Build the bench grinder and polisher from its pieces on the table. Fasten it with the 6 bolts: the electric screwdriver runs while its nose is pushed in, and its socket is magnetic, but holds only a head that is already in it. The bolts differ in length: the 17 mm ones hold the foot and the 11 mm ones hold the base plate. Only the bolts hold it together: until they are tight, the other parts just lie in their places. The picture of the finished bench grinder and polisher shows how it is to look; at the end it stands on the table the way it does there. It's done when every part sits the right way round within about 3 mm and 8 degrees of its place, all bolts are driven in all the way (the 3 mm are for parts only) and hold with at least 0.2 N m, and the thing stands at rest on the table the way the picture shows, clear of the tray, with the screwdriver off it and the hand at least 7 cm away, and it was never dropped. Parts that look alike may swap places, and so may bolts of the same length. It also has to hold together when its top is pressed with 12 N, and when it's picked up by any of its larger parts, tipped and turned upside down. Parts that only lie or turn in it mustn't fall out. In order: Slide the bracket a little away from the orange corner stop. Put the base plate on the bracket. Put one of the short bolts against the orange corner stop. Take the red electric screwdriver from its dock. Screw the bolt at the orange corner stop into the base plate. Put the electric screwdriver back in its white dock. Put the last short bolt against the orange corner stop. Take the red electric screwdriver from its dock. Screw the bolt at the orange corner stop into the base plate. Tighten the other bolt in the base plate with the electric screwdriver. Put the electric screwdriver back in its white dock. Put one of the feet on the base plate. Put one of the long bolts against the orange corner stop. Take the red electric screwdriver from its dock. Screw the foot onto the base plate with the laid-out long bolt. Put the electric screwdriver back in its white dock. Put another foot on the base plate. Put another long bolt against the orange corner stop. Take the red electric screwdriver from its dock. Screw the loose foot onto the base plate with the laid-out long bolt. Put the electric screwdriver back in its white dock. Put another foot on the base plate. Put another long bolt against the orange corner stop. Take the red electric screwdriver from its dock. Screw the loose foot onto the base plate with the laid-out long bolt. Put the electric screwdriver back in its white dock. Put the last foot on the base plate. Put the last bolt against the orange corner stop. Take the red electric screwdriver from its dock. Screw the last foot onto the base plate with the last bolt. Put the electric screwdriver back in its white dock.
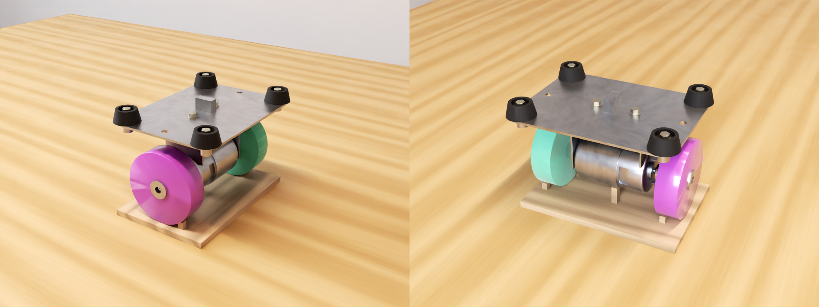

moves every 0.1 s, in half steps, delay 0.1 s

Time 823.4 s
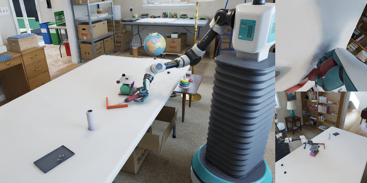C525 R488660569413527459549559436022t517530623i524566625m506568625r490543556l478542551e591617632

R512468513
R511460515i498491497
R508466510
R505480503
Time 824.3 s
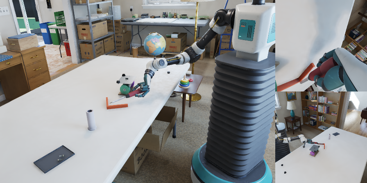C525 R489654572413527459549559436022t517530623i524566625m506568625r490543556l478542551e591615638

Rt499517495
hold
hold
hold
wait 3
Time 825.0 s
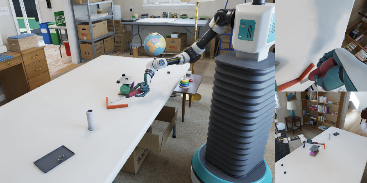C525 R489654572413527459549559436022t516530624i524566625m506568625r490543556l478542551e591615638

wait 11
Rt499517495
hold
hold
Rt499517494i499492498
hold
hold
hold
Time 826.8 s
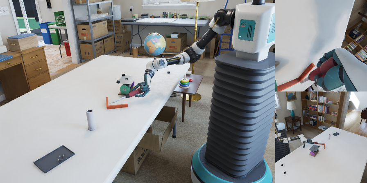C525 R489654572413527459549559436022t516530624i524566625m506568625r490543556l478542551e591615638

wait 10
R502490500
R502484500
R502476500
R500470500498502498500
R494458501497506495500
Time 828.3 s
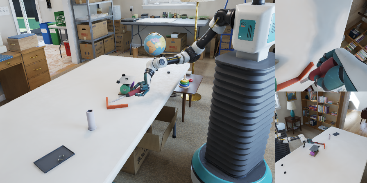C525 R489651572413527459549559436022t516530624i524566625m506568625r490543556l478542551e591613640

R487452503496510491500
R480446506495518485500
R474442509494526478500
R469438510491532476500t498516495
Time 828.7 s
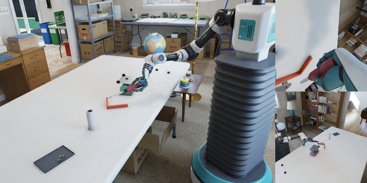C525 R485642574412534467547552429022t516530624i524566625m506568625r490543556l478542551e586610640

R468438516489536473500
R469438520487540473500
R473442523487542475500
R474444525486542477500
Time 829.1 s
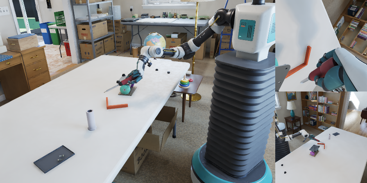C525 R478631578414550487535537414022t515530624i524565625m506568625r490543556l478542551e580606638

R478446528486542477500t500517495
R482448529486544477500
R484452529486544479500
R486452530484544480500
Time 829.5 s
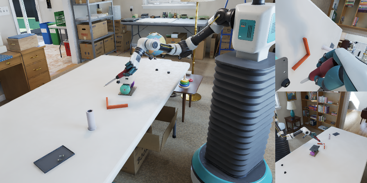C525 R473622585423564507512524404022t515529624i524565625m506568625r490543556l478542551e575602637

R487452532484546480500
R490456531483546482500
R492458531483546484500
R494460531482546486500
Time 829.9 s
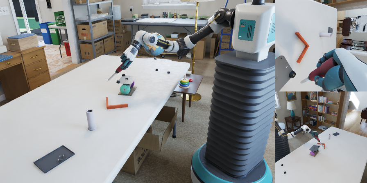C525 R471614592438576521481512402022t515529624i524565625m506568625r490543556l478542551e571598636

R496460532482544486500
R496462530482546486500
R496464530482546488500
R496466532482546488500
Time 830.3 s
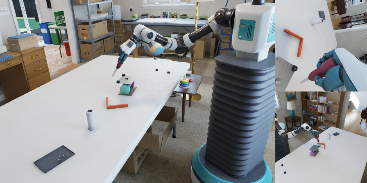C525 R470607599455585528451503413022t515529624i524565625m506568625r490543556l478542551e568595636

R498466532482546490500
R498468532479546492500
R498470532479546492500
R498470532481546492500i498492498
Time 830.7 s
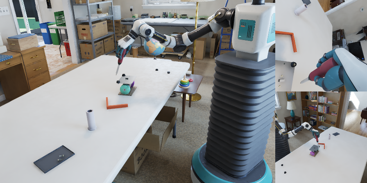C525 R469602606471592527425496434022t515529624i524565625m506568625r490543556l478542551e566592637

R498470532481548494500t501518494
R500472533480548496500
R500474533480546496500
R500476533482546498500
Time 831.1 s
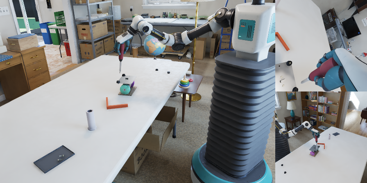C525 R468598613484597521407493464022t515529624i523565625m506568625r490543556l478542551e564589637

R499476535482548498500
R499476535482548498500
R500476533482546500500
R501478533481548502500
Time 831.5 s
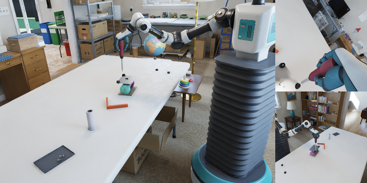C525 R468594620491599511400492499022t515529624i523565625m506568625r490543556l478542551e563587637

R501482533483546503500
R502490531485540501500
R501496525487532502500
R503506517491522502500
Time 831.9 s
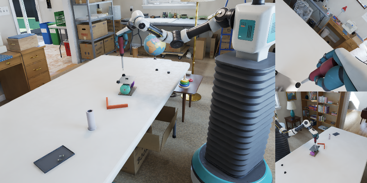C525 R467592626492600501405492530022t515529624i523565625m506568625r490543556l478542551e563586637

R504512511496514501500
R505516505
R504514501
R504510499
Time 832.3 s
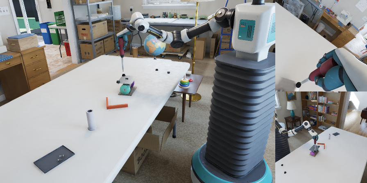C525 R467596628491600498408493539022t515529624i523565625m506568625r490543556l478542551e564587639

R504506499
hold
hold
hold
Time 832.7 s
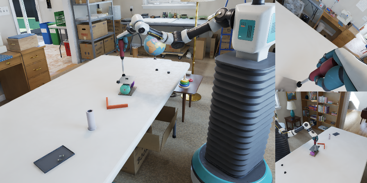C525 R467598628491600499408493539022t515529624i523565625m506568625r490543556l478542551e565587639

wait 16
Rt502518494
hold
hold
Rt501518494
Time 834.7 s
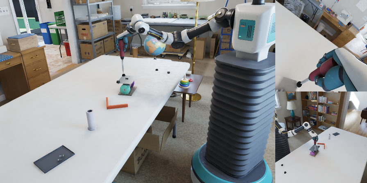C525 R467598628491600499408493539022t516529624i523565625m506568625r490543556l478542551e565587639

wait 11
Rt500518494
hold
hold
R504494501
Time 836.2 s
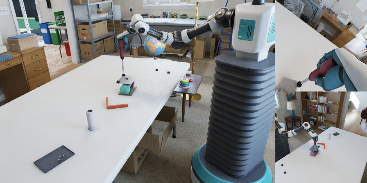C525 R467598628491600499408493539022t516529624i523565625m506568625r490543556l478542551e565587639

R504496499
R504498499
hold
R504498499
hold
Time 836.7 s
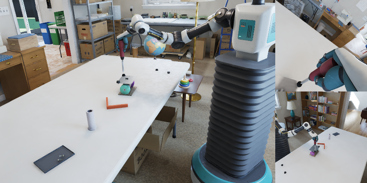C525 R467599628491600499408493539022t516529624i523565625m506568625r490543556l478542551e565588639

R506498499
R507496497
R504496499
R504496499
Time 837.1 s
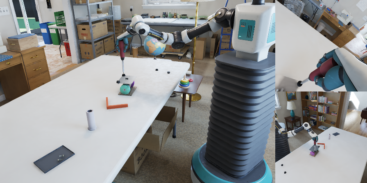C525 R468600628491600499408493539022t516529624i523565625m506568625r490543556l478542551e565588640

R504498499
R504498499
R502498500
R502498500
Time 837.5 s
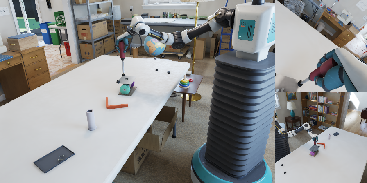C525 R468601628491600499408493539022t516529624i523565625m506568625r490543556l478542551e565588640

R504494499
R504494501
R504494501
hold
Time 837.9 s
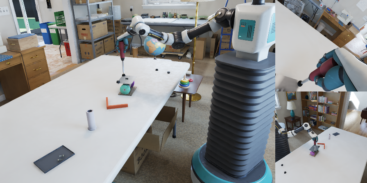C525 R468601628491600499408493539022t516529624i523565625m506568625r490543556l478542551e565588640

hold
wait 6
R504492501
R504490501
hold
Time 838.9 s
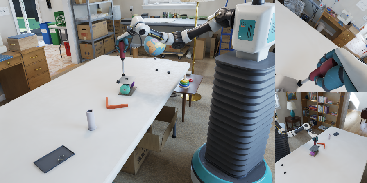C525 R468600628492600499408493539022t516529624i523565625m506568625r490543556l478542551e566588640

hold
hold
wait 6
R502494498
R503494496
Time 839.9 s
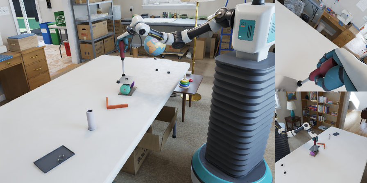C525 R468600628491600499408493539022t516529624i523565625m506568625r490543556l478542551e565588640

R503494495
hold
R503494496
hold
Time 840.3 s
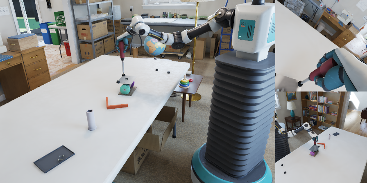C525 R467600628491600499408493539022t516529624i523565625m506568625r490543556l478542551e565588639

R504496499
R504498499
hold
R504496499
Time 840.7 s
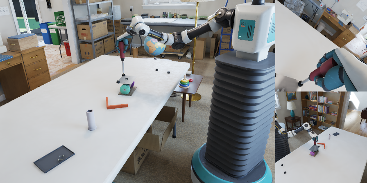C525 R467601627491600499408493539022t516529624i523565625m506568625r490543556l478542551e565589639

R504496499
R502496498
R502496498
hold
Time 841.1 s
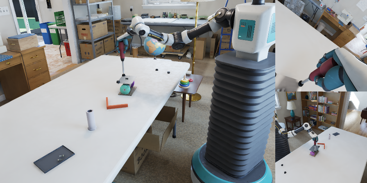C525 R467601627491600499408493539022t516529624i523565625m506568625r490543556l478542551e565589639

R504496499
R504498499
R504498501
R504498501
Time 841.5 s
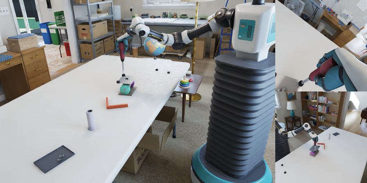C525 R467602627491600499408493539022t516529624i523565625m506568625r490543556l478542551e566589639

R504498501
R504498499
R504498499
R504498499
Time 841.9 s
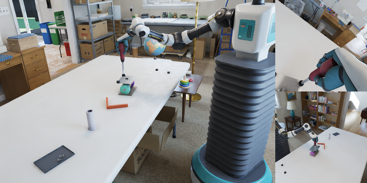C525 R467603627491600499408493539022t516529624i523565625m506568625r490543556l478542551e566590639

R504498499
R504494499
hold
R502494500
hold
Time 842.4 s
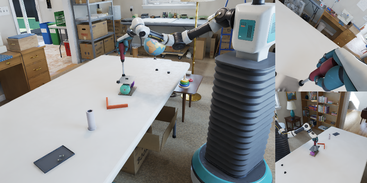C525 R467603627491600499408493539022t516529624i523565625m506568625r490543556l478542551e566590639

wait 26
Rt501520493i499491497m500488495
R504498499t502527490i499488496m499484494
R504504499t502528489i498487495m499484493
R504508499t503530488i498486495m500482493
R502508500500502500500
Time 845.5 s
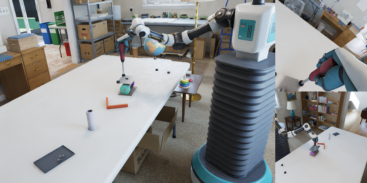C525 R468604627491600499408492539021t516530624i524564625m505567625r490543556l478542551e566590639

hold
R502506498m499482493
R502506498
hold
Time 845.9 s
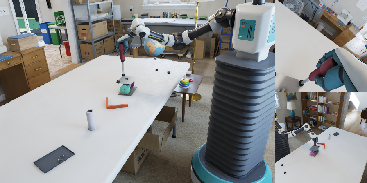C525 R468604627491600499408492539021t516530624i524564625m507568625r490543556l478542551e566590639

hold
R502506498
hold
hold
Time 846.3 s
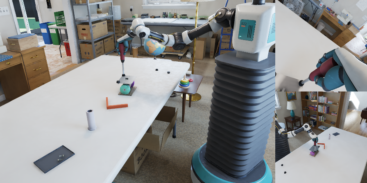C525 R468604627491600499408492539021t516530624i524564625m507568625r490543556l478542551e566590639

hold
hold
hold
hold
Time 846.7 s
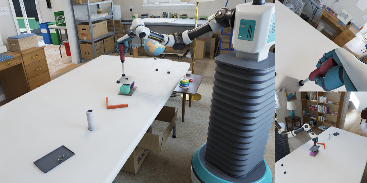C525 R468604627491600499408492539021t516530624i524564625m507568625r490543556l478542551e566590639

hold
hold
R502504498
hold
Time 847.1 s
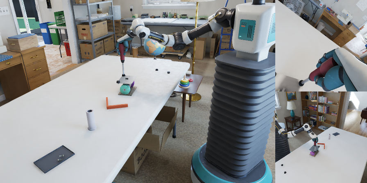C525 R468604627491600499408492539021t516530624i524564625m507568625r490543556l478542551e566590639

R502506498
hold
hold
hold
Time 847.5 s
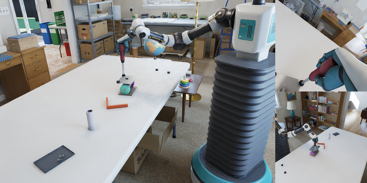C525 R468605627491600499408492539021t516530624i524564625m507568625r490543556l478542551e566590639

R502506498
hold
hold
Rt504530488
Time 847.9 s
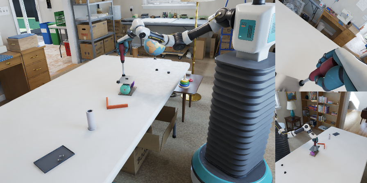C525 R468605627491600499408492539021t516530624i524564625m507568625r490543556l478542551e566590639

R502506498
hold
hold
hold
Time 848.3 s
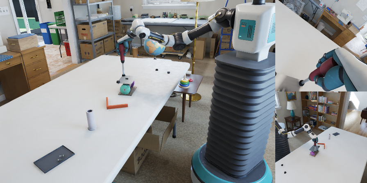C525 R468605627491600499408492539021t517530624i524564625m507567625r490543556l478542551e566591639

R502506498
hold
hold
hold
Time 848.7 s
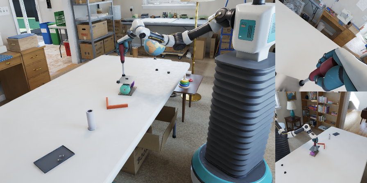C525 R468605627491600499408492539021t517530624i524564625m507567625r490543556l478542551e567591639

R502506498
Rt502530488
hold
Rt507529488i497491497m498480492
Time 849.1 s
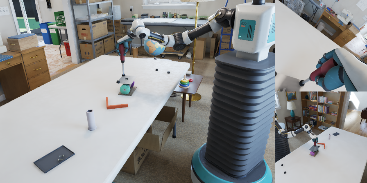C525 R467606627491600498408492539020t513530624i524561624m507569625r490543556l478542551e567591639

R504506503t509530488
hold
Rt505528488i498488496
hold
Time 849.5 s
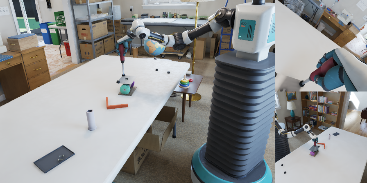C525 R467606627490600498408492539020t517531624i524563625m505569625r490543556l478542551e567591640

R504506499500500498500t503528489
hold
hold
R504506499t502528488
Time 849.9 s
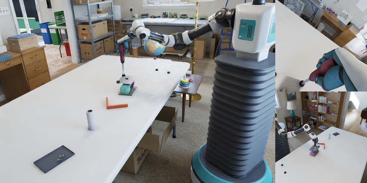C525 R467606627490599499408491539020t517531624i524563625m505568625r490543556l478542551e567591640

hold
hold
Rm500480491
hold
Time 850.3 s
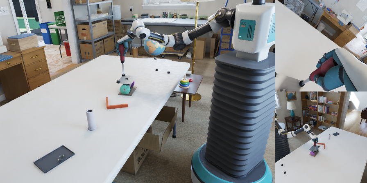C525 R467606627490599499408491539020t517531624i524563625m505568625r490543556l478542551e567591640

Rt501528488
Rt501528489
hold
hold
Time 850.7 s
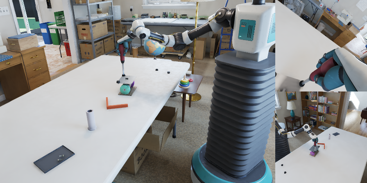C525 R467606627490599499408491539020t517531624i524563625m505568625r490543556l478542551e567591640

hold
hold
Rt501528488
hold
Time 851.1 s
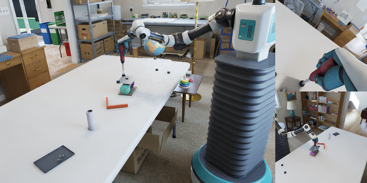C525 R467606627490599499408491539020t517531624i524563625m505568625r490543556l478542551e567591640

hold
Rt500528488
hold
hold
